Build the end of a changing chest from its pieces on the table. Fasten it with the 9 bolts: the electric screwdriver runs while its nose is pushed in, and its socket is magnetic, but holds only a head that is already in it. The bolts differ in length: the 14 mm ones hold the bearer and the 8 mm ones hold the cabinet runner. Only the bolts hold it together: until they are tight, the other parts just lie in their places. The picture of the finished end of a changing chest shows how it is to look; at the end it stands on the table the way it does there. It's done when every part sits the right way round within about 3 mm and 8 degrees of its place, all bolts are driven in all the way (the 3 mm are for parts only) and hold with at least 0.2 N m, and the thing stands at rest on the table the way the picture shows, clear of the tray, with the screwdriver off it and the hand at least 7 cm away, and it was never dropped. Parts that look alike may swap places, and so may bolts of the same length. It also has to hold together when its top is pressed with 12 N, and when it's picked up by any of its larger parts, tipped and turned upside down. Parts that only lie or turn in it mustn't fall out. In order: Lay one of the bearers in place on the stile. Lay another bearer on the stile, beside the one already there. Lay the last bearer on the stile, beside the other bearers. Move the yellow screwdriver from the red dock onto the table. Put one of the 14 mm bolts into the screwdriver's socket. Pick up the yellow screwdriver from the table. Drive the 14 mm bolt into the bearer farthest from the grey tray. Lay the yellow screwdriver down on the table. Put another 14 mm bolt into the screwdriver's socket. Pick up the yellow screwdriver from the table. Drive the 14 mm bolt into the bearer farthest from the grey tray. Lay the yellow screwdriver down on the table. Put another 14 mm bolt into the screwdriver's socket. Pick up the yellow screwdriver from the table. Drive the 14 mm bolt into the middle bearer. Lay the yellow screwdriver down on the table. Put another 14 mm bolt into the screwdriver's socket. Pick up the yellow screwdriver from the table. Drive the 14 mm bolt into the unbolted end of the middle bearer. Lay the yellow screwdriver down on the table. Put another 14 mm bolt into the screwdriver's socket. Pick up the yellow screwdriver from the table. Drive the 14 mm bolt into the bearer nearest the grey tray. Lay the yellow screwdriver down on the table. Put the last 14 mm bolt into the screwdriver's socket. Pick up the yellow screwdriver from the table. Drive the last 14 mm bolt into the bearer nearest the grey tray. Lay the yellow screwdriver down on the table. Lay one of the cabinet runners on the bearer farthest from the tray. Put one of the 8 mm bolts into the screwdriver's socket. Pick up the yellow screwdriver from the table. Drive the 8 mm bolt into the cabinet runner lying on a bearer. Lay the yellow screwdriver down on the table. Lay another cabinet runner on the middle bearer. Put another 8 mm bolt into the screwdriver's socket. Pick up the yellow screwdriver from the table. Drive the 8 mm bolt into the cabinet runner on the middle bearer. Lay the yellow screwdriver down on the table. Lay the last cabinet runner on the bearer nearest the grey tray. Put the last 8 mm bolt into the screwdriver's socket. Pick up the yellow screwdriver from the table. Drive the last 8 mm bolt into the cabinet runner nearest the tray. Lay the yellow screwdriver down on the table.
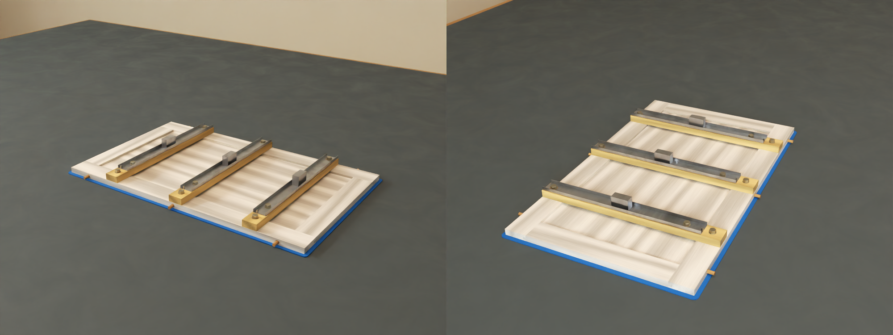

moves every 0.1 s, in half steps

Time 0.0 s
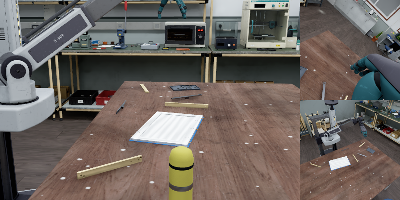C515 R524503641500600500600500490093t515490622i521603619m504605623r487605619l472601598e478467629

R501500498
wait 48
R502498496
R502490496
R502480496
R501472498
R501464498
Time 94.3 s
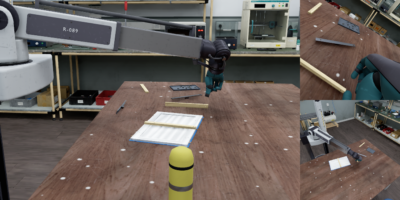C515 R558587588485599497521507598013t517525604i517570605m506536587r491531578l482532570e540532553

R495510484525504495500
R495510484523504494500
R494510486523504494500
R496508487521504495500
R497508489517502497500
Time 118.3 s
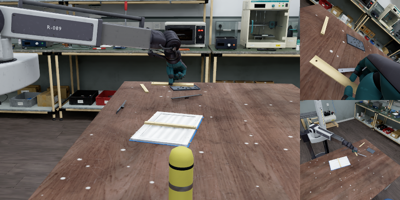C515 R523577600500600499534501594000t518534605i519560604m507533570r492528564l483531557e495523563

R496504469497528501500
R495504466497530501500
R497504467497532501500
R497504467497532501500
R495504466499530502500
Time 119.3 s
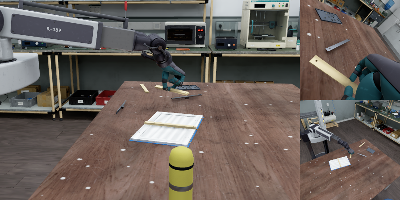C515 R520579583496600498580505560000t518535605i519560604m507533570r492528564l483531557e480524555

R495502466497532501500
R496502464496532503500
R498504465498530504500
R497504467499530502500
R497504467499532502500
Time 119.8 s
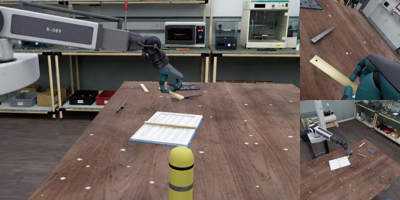C515 R518580574493600499593507535000t518535605i519560604m507533570r492528564l483531557e475524552

R495504466499532502500
R495504466499530502500
R497504467498530504500
R498504465498532504500
R496504464499532502500
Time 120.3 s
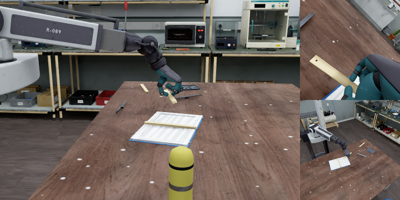C515 R517581566490600501599509509000t518535605i519560604m507533570r492528564l483531557e472524550

R496504464499530502500t500508494
R496504464498530504500
R498504465498530504500
R495506466501530503500
R495506466501532503500
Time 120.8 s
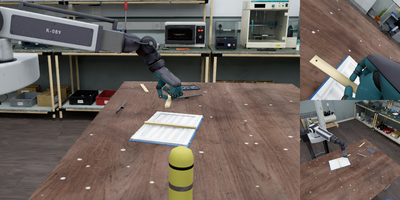C515 R515583556489599505597512478000t518535604i519560604m507533570r492528564l483531557e471525548

R496504464499532502500
R498504465499530502500
R498504465501530503500
R495504466501532503500
R495504466501532503500t501507495
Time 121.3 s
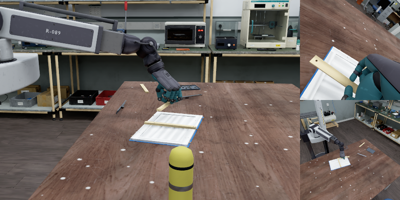C515 R514584549489599508587514453000t518535604i519560604m507533570r492528564l483531557e471525545

R496504464501530503500
R496502464501530503500
R495504466501532503500
R495504466501532503500
R496504464502530501500
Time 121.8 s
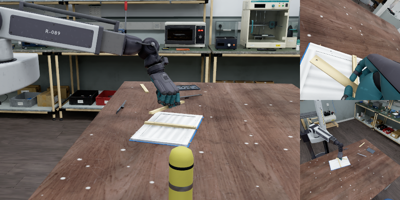C515 R513585539490599513568516428000t518535604i519560604m507533570r492528564l483531557e473526542

R496502464502530501500
R496504464501532503500
R496504464501532503500
R496506464502530501500
R495506466502530501500
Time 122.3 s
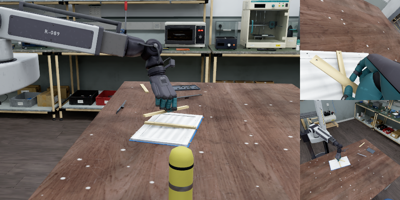C515 R511586530494598518545519413000t518535604i519560604m507533570r492528564l483531557e475527537

R495506466502532501500
R495504466502532501500
R495504466502530501500
R495504466502530501500
R496504464502532501500
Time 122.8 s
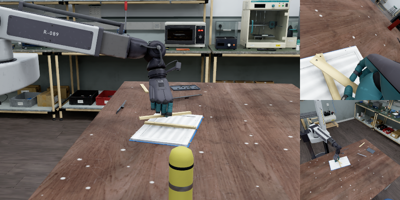C515 R510587522499598521521520404000t518535604i519560604m507533570r492528564l483531557e478527532

R496504464502532501500
R495506466502530501500
R493506465502530501500
R493504465502532501500
R495504466502532501500
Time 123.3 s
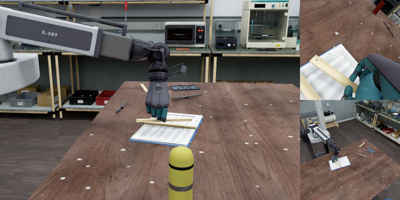C515 R508589512505597522489523403000t518535604i519560604m507533570r492528564l483531557e481528525

R496504469503530499500
R496508469503526499500
R496512473502524501500
R497516480502518501500
R498518486500512500500
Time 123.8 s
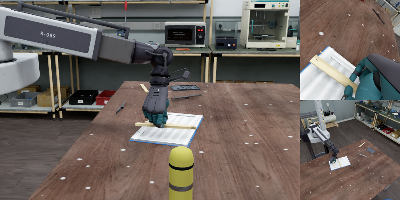C515 R507592506511597523469525408000t518535604i519560604m507533570r492528564l483531557e483530519

R500518491500506500500
R502516496
R501512498
hold
R500502500
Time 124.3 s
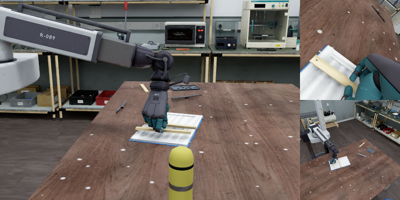C515 R507595505511597522467525409000t518535604i519560604m507533570r492528564l483531557e483533518

hold
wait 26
R502502496
R502506496501500503500
R504508497
R503510499
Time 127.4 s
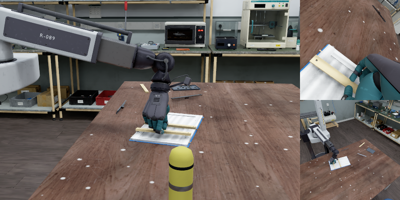C515 R507596505510597523467525409000t518535604i519560604m507533570r492528564l483531557e484534518

R501508498
R501506498
hold
hold
hold
hold
hold
hold
hold
hold
hold
hold
Rt500507495
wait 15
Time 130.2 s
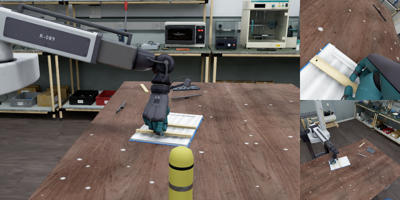C515 R507597505510597522467525409000t518535604i519560604m507533570r492528564l483531557e484535518

R500500500501498498500
hold
R500502500
hold
R502502496
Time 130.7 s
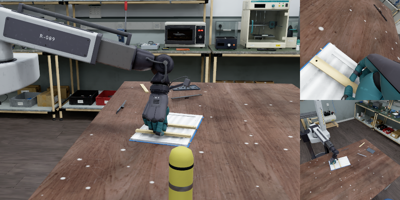C515 R507597505510597523468525409000t518535604i519560604m507533570r492528564l483531557e484535518

hold
R501502498
hold
R500500500
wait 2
Rt500505497i500497499
Rt500501500i500499500r500500499
Rt500499500i500501500r500500499
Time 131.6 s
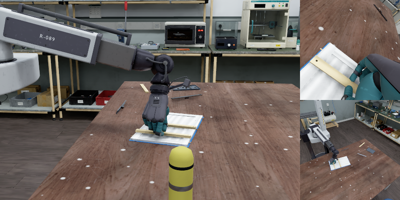C515 R507598505510597523468525409000t518535605i519560604m507533570r492528564l483531557e484535518

Rr499500500
Rt500499499i500501500r499500500
Rt500498500i500502500r500500499
Rt500495501i499505501r501500500
Rt500496501m500500501l500500501
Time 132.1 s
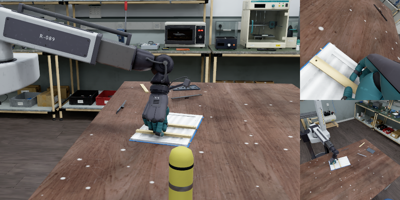C515 R507598505510597523468525409000t518533604i519562605m507533570r492528564l483531557e484535518

Rt500498499m500501507r500501506l500500506
Ri500501500m500502509r499501509l500500509
Rm500502509r499502510l500500509
Rr499502508l499501507
Rm500501504l499501505
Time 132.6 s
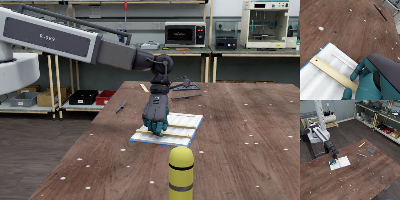C515 R507598505511597523468525409006t518530604i518566605m507534580r492530575l482531567e484535518

Rm500501503l500502504
Rm500501503r500501502
Rm500501503
Rm500501503l500500501
R501498498
R501496498t499498500i499501500m499501502
